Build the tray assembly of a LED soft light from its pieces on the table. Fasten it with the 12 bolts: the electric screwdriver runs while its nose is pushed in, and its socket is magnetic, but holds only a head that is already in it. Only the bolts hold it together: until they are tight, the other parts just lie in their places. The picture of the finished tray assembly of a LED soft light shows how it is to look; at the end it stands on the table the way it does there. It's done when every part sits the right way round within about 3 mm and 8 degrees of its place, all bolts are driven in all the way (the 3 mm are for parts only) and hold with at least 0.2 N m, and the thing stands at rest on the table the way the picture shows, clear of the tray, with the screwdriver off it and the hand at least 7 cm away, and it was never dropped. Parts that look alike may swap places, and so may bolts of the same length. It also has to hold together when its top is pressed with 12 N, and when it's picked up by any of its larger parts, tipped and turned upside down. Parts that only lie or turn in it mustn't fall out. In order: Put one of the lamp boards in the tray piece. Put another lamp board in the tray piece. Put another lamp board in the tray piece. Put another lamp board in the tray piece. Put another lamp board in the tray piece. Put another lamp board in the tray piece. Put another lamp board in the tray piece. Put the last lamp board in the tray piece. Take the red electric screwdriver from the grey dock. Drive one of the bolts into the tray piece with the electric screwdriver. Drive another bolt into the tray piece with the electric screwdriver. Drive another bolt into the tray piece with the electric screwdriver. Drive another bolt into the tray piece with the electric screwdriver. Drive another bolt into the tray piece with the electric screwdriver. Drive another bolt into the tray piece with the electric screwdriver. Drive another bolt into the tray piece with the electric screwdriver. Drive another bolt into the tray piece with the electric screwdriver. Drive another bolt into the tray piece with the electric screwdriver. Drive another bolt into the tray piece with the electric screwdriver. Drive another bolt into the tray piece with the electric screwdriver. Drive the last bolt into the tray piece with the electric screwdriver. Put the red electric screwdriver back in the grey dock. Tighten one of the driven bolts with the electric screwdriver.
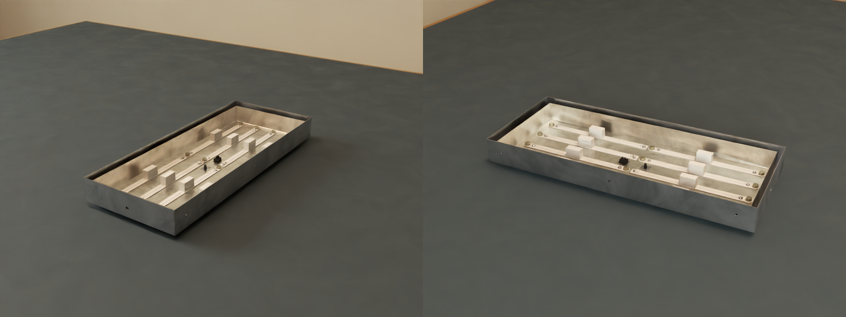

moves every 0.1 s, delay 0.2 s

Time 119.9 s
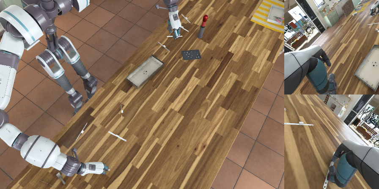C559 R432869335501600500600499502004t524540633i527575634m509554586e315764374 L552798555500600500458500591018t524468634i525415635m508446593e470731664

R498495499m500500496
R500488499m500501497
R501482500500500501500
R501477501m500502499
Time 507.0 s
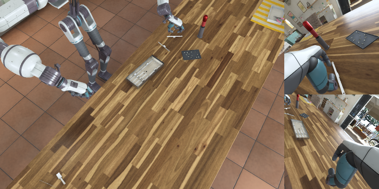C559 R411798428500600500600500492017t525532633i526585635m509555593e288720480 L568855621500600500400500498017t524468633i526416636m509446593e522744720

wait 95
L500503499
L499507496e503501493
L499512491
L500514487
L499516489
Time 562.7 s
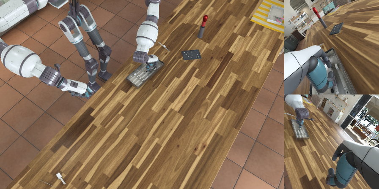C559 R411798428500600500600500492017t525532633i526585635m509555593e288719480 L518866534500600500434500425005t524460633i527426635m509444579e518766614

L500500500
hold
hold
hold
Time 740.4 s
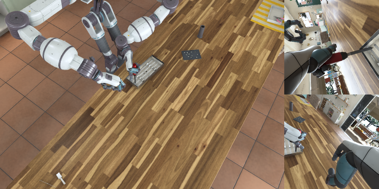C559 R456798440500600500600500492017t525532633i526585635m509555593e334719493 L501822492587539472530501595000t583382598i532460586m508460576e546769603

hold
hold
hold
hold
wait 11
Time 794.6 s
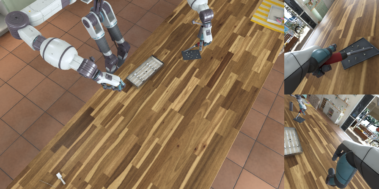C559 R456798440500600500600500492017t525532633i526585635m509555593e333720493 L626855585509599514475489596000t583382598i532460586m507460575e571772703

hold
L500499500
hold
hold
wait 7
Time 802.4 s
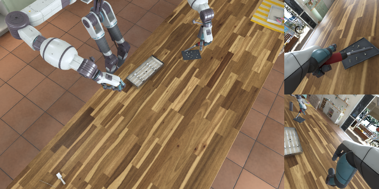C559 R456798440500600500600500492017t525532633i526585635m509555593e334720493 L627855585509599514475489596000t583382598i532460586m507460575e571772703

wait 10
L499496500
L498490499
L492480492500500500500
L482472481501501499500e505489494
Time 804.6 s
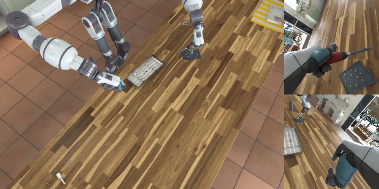C559 R456798440500600500600500492017t525532633i526585635m509555593e334720493 L604833559528594520486483598000t583382598i532460586m507460575e575767688

L458481460503509488500
L457482460502509488500
L454484462501509488500
L454484464500508487500e495499459
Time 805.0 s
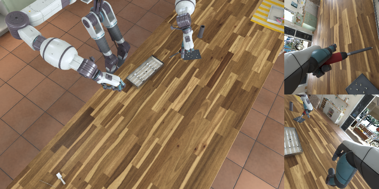C559 R456798440500600500600500492017t525532633i526585635m509555593e334720493 L588825542547586520496480598000t583382598i532460586m507460575e576766672

L453486467499508487500
L453486468498508488500
L451488469497508488500e490501463
L451487470496508488500
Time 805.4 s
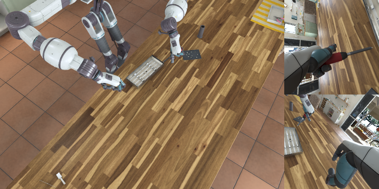C559 R456798440500600500600500492017t525532633i526585635m509555593e334720493 L570818527564575513504480598000t583382598i532460586m507460575e574766655

L449488472495509488500
L448489474494509488500e485504466
L446490475493509488500
L446490475492508489500e482505465
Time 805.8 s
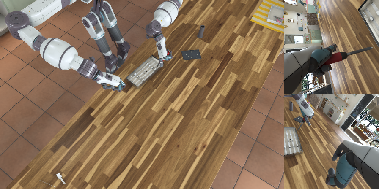C559 R456798440500600500600500492017t525532633i526585635m509555593e334720493 L550813514578563500512485598000t583382598i532460586m507460575e569767639

L445495476491508490500
L447496476491508491500e479509468
L449500475491507493500
L452503474493506495500e474510468
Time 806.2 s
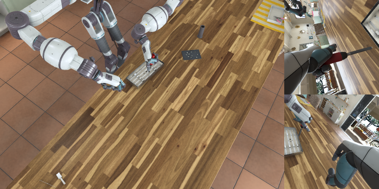C559 R456798440500600500600500492017t525532633i526585635m509555593e334720493 L528809503586548484522494597000t583382598i532460586m507460575e562770625

L457511474495504497500
L464517475497503498500e473511474
L476523482
L490524492499501500500
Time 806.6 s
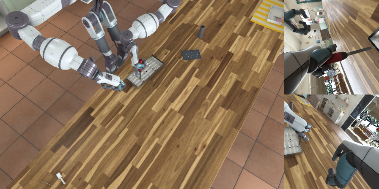C559 R456798440500600500600500492017t525532633i526585635m509555593e334720493 L509812492588540474528501596000t583382598i532460586m507460575e551775611

L499523499
L502516501
L501508501
hold
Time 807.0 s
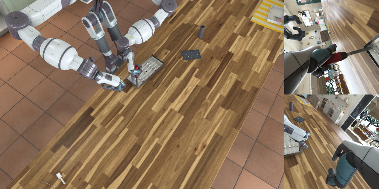C559 R456798440500600500600500492017t525532633i526585635m509555593e334720493 L504821488588539473529502596000t583382598i532460586m507460575e544781607

hold
hold
hold
hold
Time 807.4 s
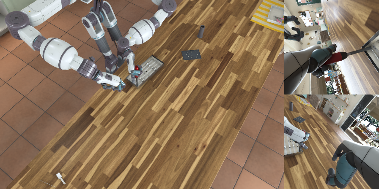C559 R456798440500600500600500492017t525532633i526585635m509555593e334720493 L504823488588539473529502596000t583382598i532460586m507460575e543782608

hold
hold
hold
hold
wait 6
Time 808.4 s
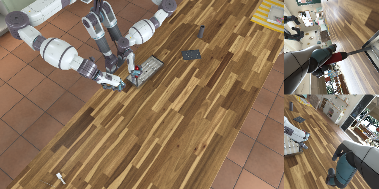C559 R456798440500600500600500492017t525532633i526585635m509555593e334720493 L504823488588539473529502596000t583382598i532460586m507460575e544782608

hold
hold
hold
hold
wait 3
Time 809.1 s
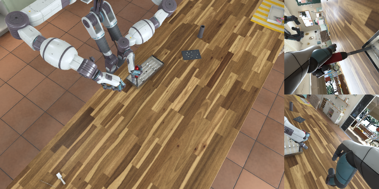C559 R456798440500600500600500492017t525532633i526585635m509555593e334720493 L504823488588539473529502596000t583382598i532460586m507460575e544782608

hold
hold
hold
hold
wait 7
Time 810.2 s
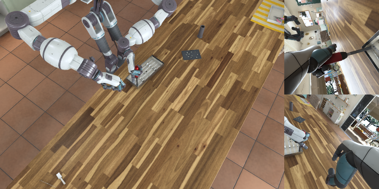C559 R456798440500600500600500492017t525532633i526585635m509555593e334720493 L504823488588539473529502596000t583382598i532460586m507460575e544782608

hold
hold
hold
hold
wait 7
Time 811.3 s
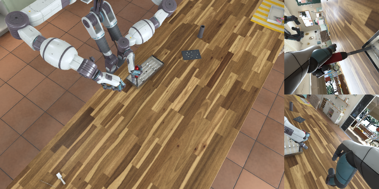C559 R456798440500600500600500492017t525532633i526585635m509555593e334720493 L504823488588539473529502596000t583382598i532460586m507460575e544782608

hold
hold
hold
hold
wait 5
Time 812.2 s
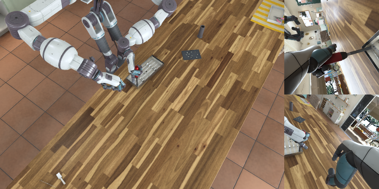C559 R456798440500600500600500492017t525532633i526585635m509555593e334720493 L504823488588539473529502596000t583382598i532460586m507460575e544782608

hold
hold
hold
hold
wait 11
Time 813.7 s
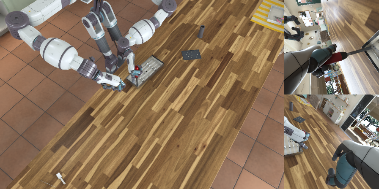C559 R456798440500600500600500492017t525532633i526585635m509555593e334720493 L504823488588539473529502596000t583382598i532460586m507460575e544782608

hold
hold
hold
hold
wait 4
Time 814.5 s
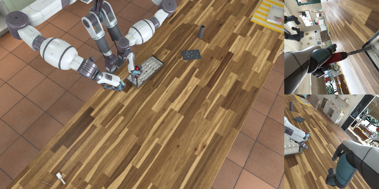C559 R456798440500600500600500492017t525532633i526585635m509555593e334720493 L504823488588539473529502596000t583382598i532460586m507460575e544782608

hold
hold
hold
hold
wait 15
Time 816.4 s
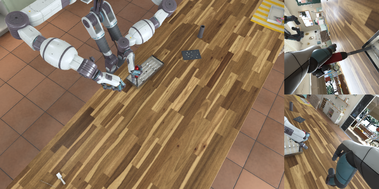C559 R456798440500600500600500492017t525532633i526585635m509555593e334720493 L504823488588539473529502596000t583382598i532460586m507460575e544782608

hold
hold
hold
hold
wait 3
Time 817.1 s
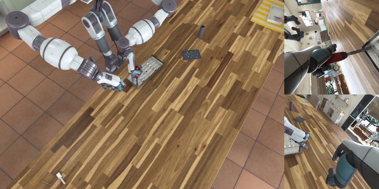C559 R456798440500600500600500492017t525532633i526585635m509555593e334720493 L504823488588539473529502596000t583382598i532460586m507460575e544782608

hold
hold
hold
hold
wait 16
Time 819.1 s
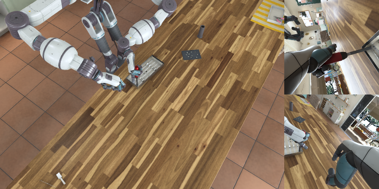C559 R456798440500600500600500492017t525532633i526585635m509555593e334720493 L504823488588539473529502596000t583382598i532460586m507460575e544782608

hold
hold
hold
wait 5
L500500500
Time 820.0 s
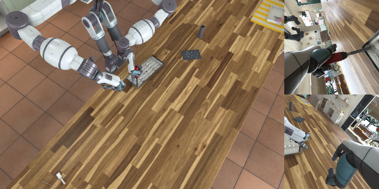C559 R456798440500600500600500492017t525532633i526585635m509555593e334720493 L504823488588539473529502596000t583382598i532460586m507460575e544782608

L500501500
L499502499e500498498
L499503499
L499502499
L499503500
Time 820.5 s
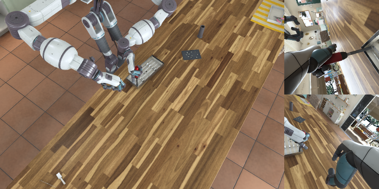C559 R456798440500600500600500492017t525532633i526585635m509555593e334720493 L504823488588539472529502596000t583382598i532460586m507460575e543782608

L500502500
L500503501i500498493
hold
L500499500
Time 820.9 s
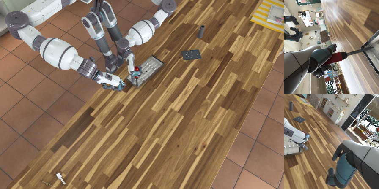C559 R456797441500600500600500492017t525532633i526585635m509555593e334720493 L504824488588539473529502596000t583382598i532460586m507460575e543782607

hold
hold
hold
hold
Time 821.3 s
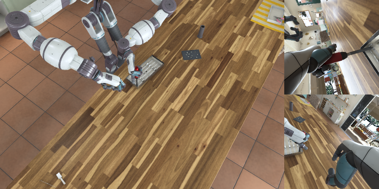C559 R456798440500600500600500492017t525532633i526585635m509555593e334720493 L504824488588539473529502596000t583382598i532460586m507461575e543782608

hold
hold
hold
hold
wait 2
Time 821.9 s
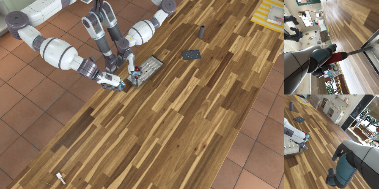C559 R456798440500600500600500492017t525532633i526585635m509555593e334720493 L504824488588539473529502596000t583382598i532460586m507461575e543782608

hold
hold
hold
hold
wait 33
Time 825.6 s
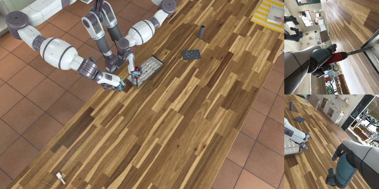C559 R456798440500600500600500492017t525532633i526585635m509555593e334720493 L504824488588539473529502596000t583382598i532460586m507461575e543782608

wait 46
L499498501
L499497501
hold
L500499501
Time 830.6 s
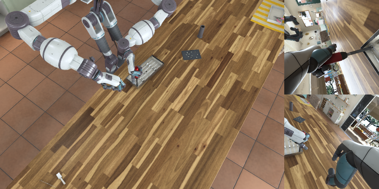C559 R456798440500600500600500492017t525532633i526585635m509555593e334720493 L504824488588539473529502596000t583382598i532460586m507461575e543782608

L500500501
L500501501
L500502500
L500503500
L500502500
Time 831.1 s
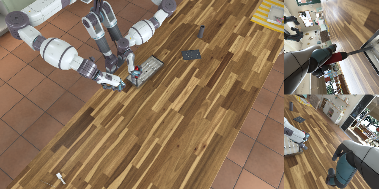C559 R456798440500600500600500492017t525532633i526585635m509555593e334720493 L504824488588539472529502596000t583382598i532460586m507461575e543782608

L499501500
L499501500
hold
hold
